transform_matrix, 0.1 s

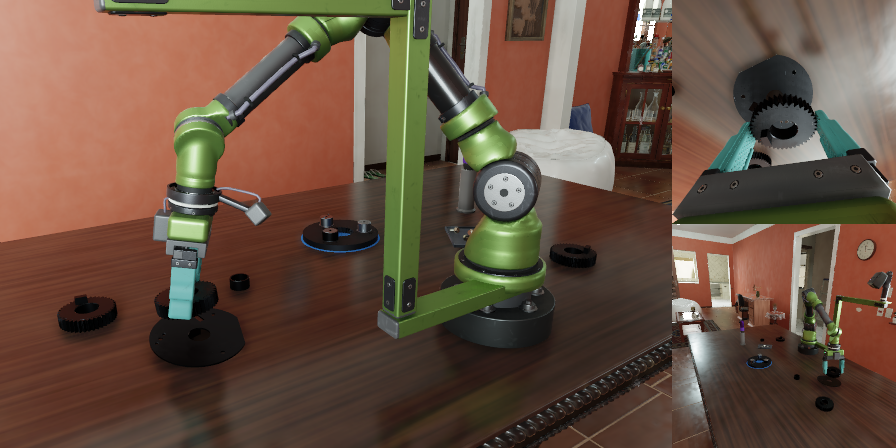R 180 422 842, 4 17 -99, -91 41 3, 83. Camera -494 604 1175, 80 -51 -33, -54 -84 0
matrix: -0.412 -0.910 0.038 0.180 -0.896 0.412 0.166 0.422 -0.167 0.034 -0.985 0.842; gripper: 0.083

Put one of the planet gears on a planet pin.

matrix: -0.563 -0.825 0.056 0.205 -0.814 0.565 0.135 0.372 -0.143 0.030 -0.989 0.846; gripper: 0.073
